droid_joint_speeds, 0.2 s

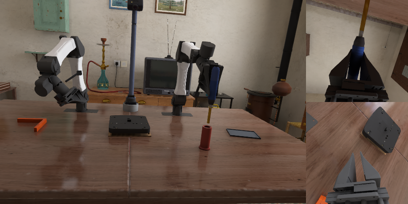R joints -13 13 107 82 54 15, 283 -239 119, -16 64 -75, 61 66 44, 18. L joints -2 3 99 11 89 0, 552 319 238, 92 3 -39, -3 100 0, 30. Camera 1360 -9 386, -97 11 -23, 10 99 7

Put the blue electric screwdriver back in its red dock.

[0.00, 0.00, 0.00, 0.00, 0.00, 0.00, 0.76, 0.00, 0.06, 0.02, -0.01, 0.00, 0.00, 0.74]
